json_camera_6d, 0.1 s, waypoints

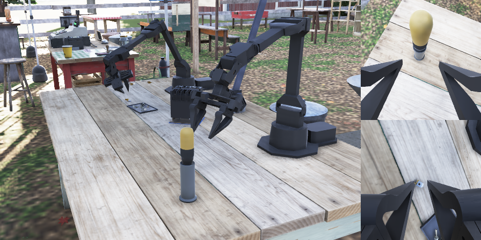R -285 -151 1961, 30 66 69, 93 -35 -7, 22. L 61 32 1014, -37 93 -7, -69 -22 69, 62. Camera 525, -2 -95 -31
{"right": {"position": [-0.285, -0.151, 1.961], "rotation": [-0.199, -0.667, 0.718, 0.934, -0.350, -0.066], "gripper": 0.022}, "left": {"position": [0.061, 0.032, 1.014], "rotation": [-0.626, -0.306, -0.717, -0.686, -0.222, 0.693], "gripper": 0.062}}

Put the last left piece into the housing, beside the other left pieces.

{"right": {"position": [-0.286, -0.153, 1.962], "rotation": [-0.308, -0.565, 0.766, 0.903, -0.427, 0.048], "gripper": 0.017}, "left": {"position": [0.061, 0.032, 1.015], "rotation": [-0.626, -0.302, -0.718, -0.686, -0.225, 0.692], "gripper": 0.062}}
